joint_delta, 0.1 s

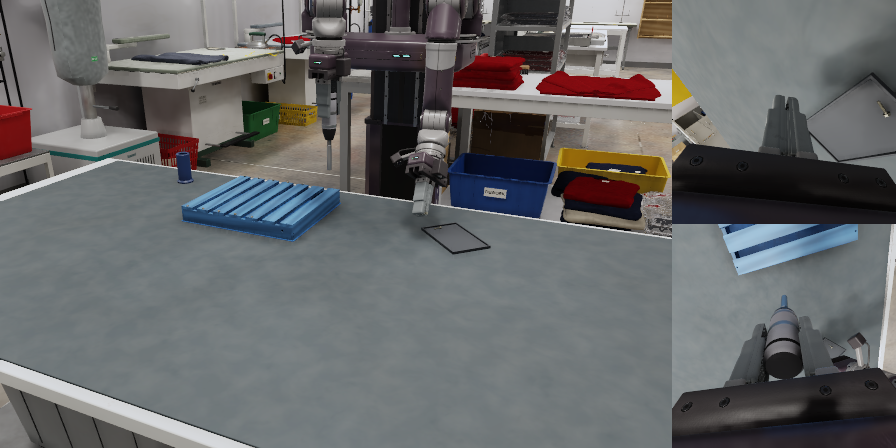R joints -25 43 11 88 -1 38 -59, 473 5 285, 1 -1 -100, -100 9 -1, 33. L joints 5 39 91 47 0 -37 60, 454 221 73, 65 5 -76, -70 45 -56, 2. Torso joints 855. Base. Camera 1628 515 532, -85 -36 -38, -39 92 0

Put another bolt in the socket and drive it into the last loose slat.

R500501500500501499499467 L479544468541489385412498 B500500500
